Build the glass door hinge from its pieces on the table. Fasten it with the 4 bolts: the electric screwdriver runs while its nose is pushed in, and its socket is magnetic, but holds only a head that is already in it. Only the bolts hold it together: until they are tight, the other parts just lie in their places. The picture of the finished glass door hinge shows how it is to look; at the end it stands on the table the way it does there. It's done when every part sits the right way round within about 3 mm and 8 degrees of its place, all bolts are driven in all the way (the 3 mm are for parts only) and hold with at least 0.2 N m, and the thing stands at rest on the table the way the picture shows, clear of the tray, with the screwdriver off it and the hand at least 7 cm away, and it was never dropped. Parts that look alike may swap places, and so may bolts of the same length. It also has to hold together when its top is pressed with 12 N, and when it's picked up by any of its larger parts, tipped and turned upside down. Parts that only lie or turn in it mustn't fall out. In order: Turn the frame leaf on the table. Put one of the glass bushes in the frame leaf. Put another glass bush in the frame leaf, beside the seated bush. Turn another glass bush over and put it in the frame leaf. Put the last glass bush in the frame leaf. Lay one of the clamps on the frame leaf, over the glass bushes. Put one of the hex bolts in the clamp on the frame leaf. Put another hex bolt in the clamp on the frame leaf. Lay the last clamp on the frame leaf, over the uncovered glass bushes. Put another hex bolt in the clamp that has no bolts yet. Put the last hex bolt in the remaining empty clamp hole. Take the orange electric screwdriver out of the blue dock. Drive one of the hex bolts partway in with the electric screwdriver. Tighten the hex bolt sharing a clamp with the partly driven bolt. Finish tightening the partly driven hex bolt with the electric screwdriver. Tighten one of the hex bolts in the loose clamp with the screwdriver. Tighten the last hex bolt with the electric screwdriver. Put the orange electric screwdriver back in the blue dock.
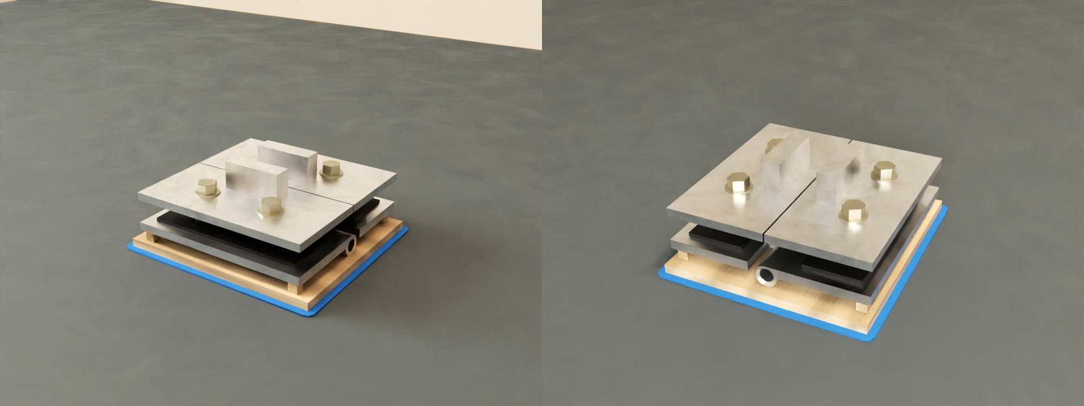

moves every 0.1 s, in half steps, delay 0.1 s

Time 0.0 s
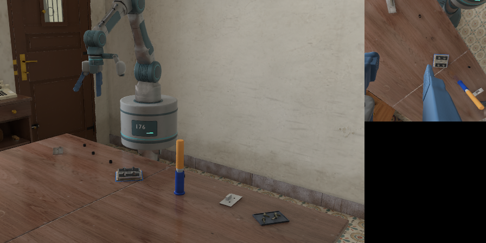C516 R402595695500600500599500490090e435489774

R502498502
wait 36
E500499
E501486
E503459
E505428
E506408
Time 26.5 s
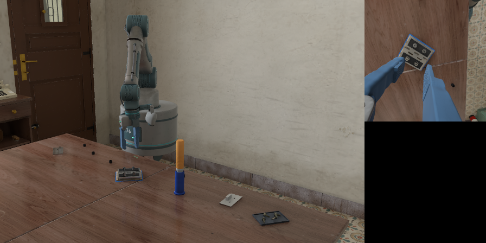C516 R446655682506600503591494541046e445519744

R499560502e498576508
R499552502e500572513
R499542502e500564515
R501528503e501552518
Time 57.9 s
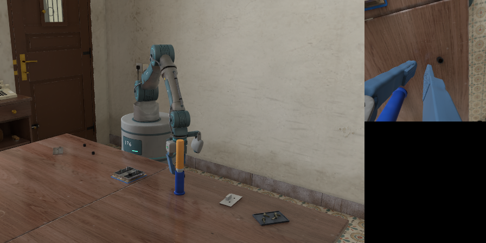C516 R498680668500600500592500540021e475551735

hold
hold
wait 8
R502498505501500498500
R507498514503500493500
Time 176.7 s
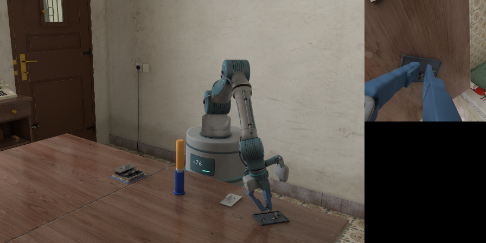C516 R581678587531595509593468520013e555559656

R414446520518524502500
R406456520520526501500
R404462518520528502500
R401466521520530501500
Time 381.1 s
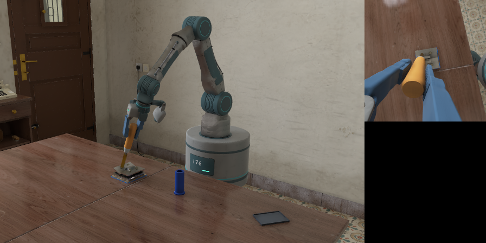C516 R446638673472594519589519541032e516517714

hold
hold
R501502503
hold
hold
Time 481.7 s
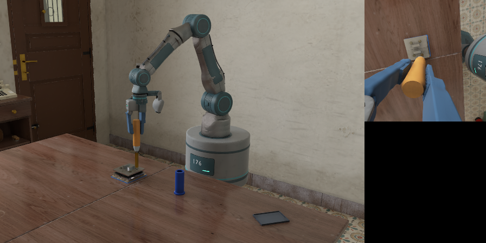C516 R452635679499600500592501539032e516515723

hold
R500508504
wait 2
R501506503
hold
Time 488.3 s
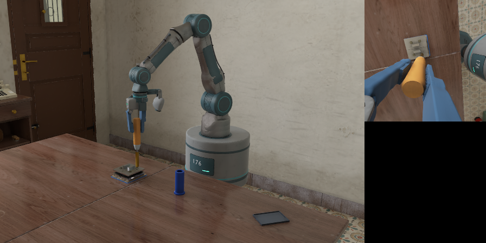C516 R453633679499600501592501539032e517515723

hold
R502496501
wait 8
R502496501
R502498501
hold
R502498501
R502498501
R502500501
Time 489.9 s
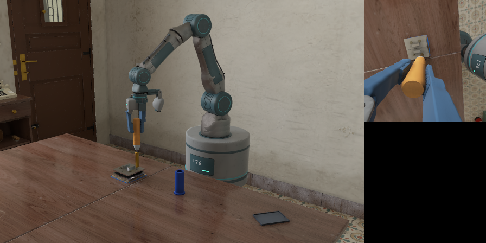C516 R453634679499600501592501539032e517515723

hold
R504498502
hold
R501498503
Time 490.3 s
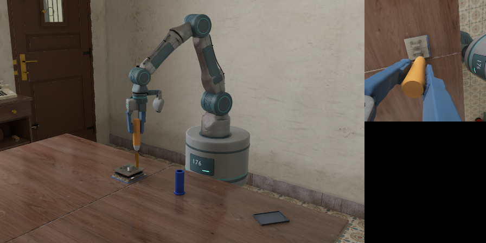C516 R452634679498600501592501539032e517515723

hold
R501498503
R501498503500500500500
hold
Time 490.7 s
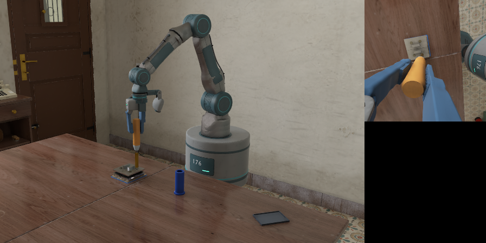C516 R452634679499600500592501539032e517515723

R500498504
hold
hold
hold
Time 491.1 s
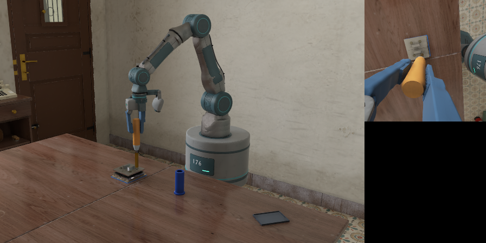C516 R452634679499600500592501539032e517515724

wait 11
R502500501
R502504501
R502506501
hold
R501504503
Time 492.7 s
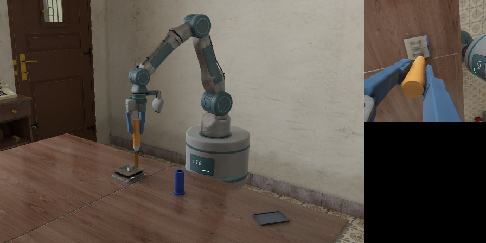C516 R452635679499600500592501539032e516515723

hold
R501506503
hold
R501506503
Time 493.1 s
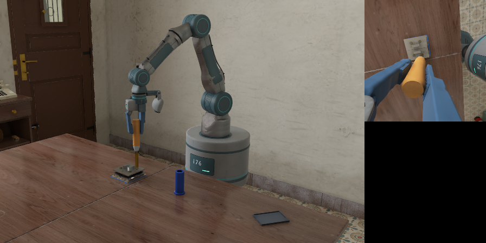C516 R452635679499600500592501539032e516515723

hold
R500506504
hold
R502506505
hold
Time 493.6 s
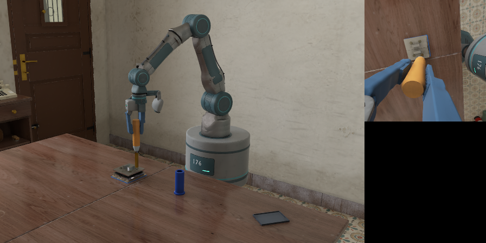C516 R452635680500600499592501539032e516515723

hold
R501508503
hold
hold
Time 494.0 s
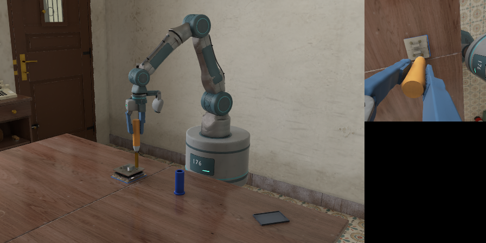C516 R452635680499600499592501539032e516515723

hold
R500506504
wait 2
R503508503
hold
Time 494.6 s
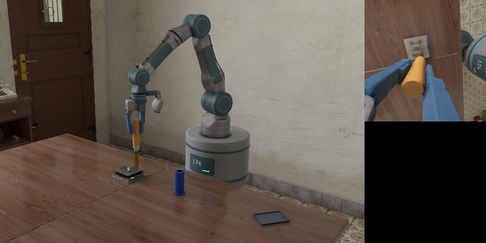C516 R452635680500600499592501539032e516515723

hold
R501506503
hold
hold
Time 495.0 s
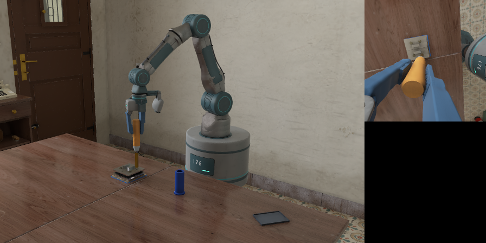C516 R452635680499600499592501539032e516515723

hold
R502508505
hold
hold
R501506503
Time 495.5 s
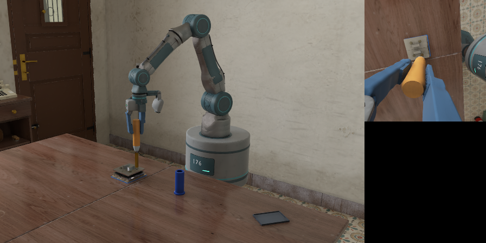C516 R452635680499600499592501539032e516515723

hold
R501508503
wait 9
R502506505
R502500505
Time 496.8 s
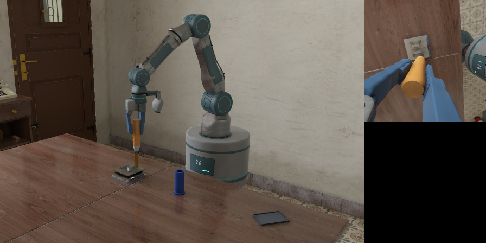C516 R452635679499600499592501539032e516515723

R503494503
R501486503
R501482503
R498472499
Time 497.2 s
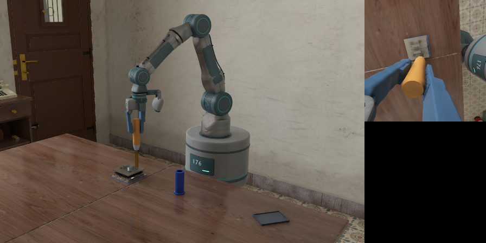C516 R452634680499600500592501539032e517515724

R495462496
R493462495502500501500
R494472498
R498484499
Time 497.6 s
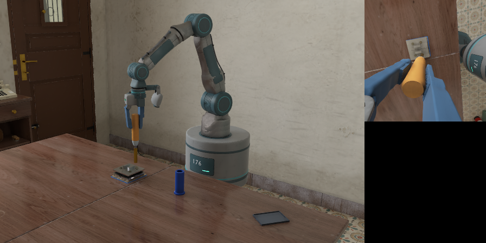C516 R450627679499600501592500539032e518514725

R502492501
hold
hold
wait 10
R506502501
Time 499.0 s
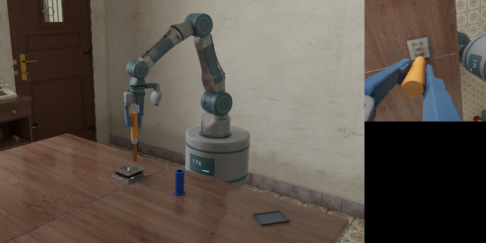C516 R450626679499600502592500539032e518514725

R511510500499500502500
R513518499
R512520498
R507518499498498499500
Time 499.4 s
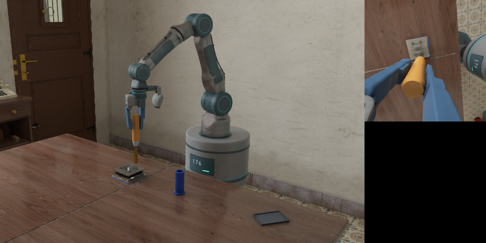C516 R452630679498600501592501539032e518514724

R504512500
R504504502
hold
hold
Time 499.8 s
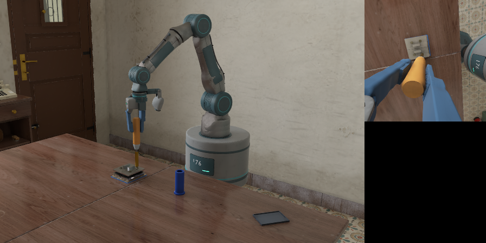C516 R452633679499600501592501540032e517515724

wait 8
R502496501
hold
R502498501
hold
R502498501
R502498501
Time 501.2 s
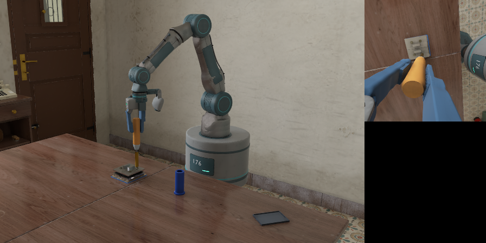C516 R452633678499600501592501540032e517515723

R502500501
hold
R502498501
hold
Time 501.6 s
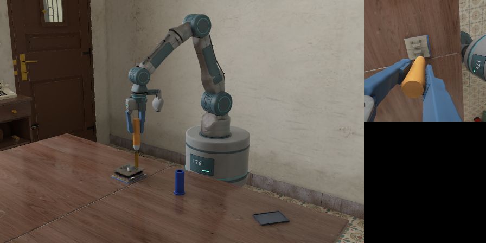C516 R452634679499600501592501540032e517515723

R502498501
R503498499
R503500499
R502500501
R503498503
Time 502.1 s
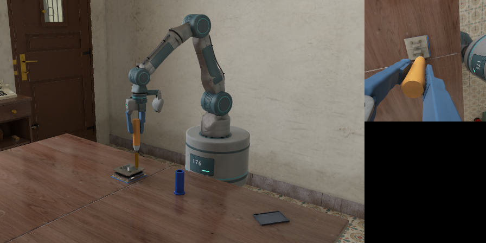C516 R452634678499600501592501540032e516515723

hold
R501498503
R501498503
R500498504
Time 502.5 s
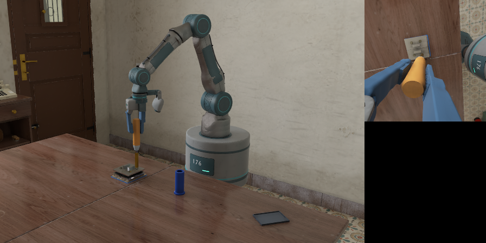C516 R452634679499600500592501540032e517515723

hold
hold
R503498503
hold
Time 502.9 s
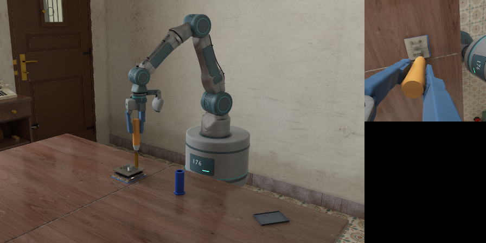C516 R452634679499600500592501540032e517515723

hold
hold
hold
hold
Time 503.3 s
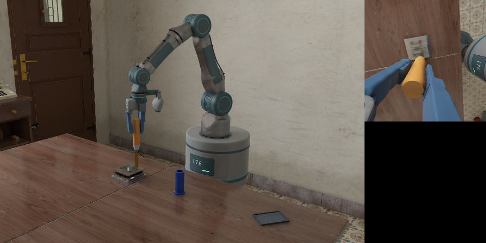C516 R452634679499600500592501540032e517515724

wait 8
R502502501
R502504501
R502504501
R501504503
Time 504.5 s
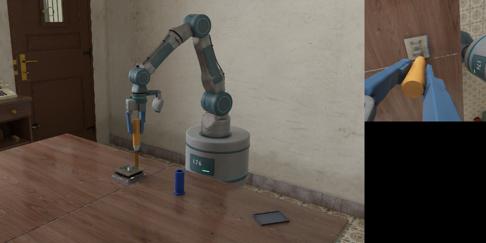C516 R452634679499600500592501540032e516515723

R501506503
hold
hold
R501506503
hold
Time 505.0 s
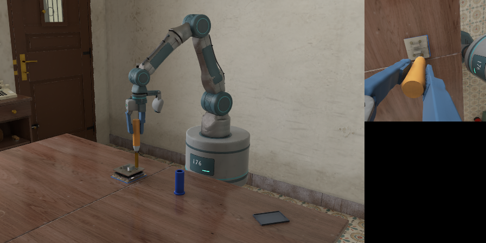C516 R452635679499600500592501540032e516515723

hold
R502506505
hold
hold
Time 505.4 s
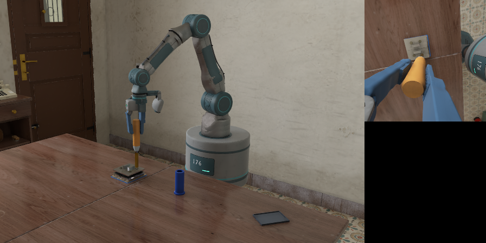C516 R452635680499600499592501540032e516515723

hold
hold
R501508503
hold
hold
R500506504
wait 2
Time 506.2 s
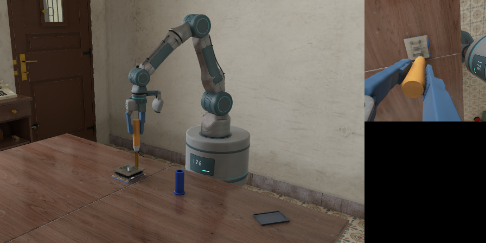C516 R452635680499600499592501540032e516515723

hold
R503508503
hold
hold
R501506503
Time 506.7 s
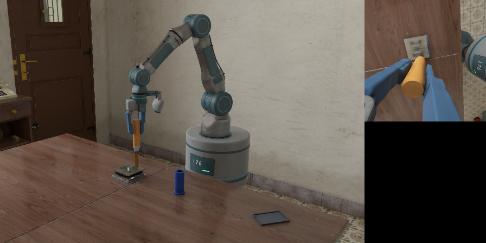C516 R452635680499600499592501540032e516515723

hold
hold
hold
R500508504
hold
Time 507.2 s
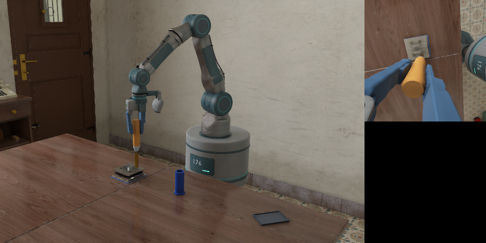C516 R452635679499600499592501540032e516515723

hold
R503506503
hold
hold
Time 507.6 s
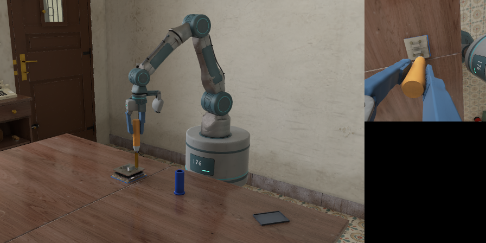C516 R452635679499600499592501540032e516515723

R500508504
hold
hold
hold
